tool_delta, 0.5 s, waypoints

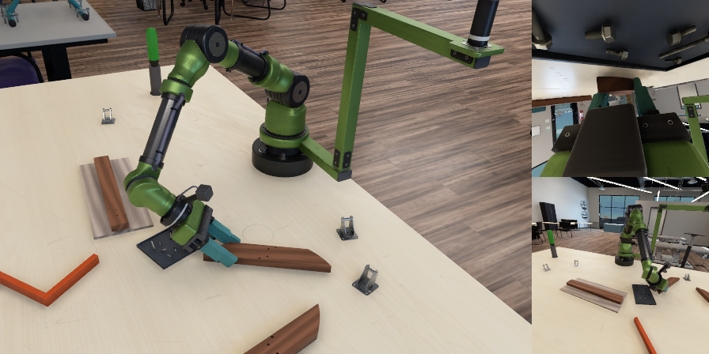R -51 654 748, 76 65 -5, 6 0 100, 46. Camera 674, 2 54 84, 100 -3 0

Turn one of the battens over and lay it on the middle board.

R460503462501502500490
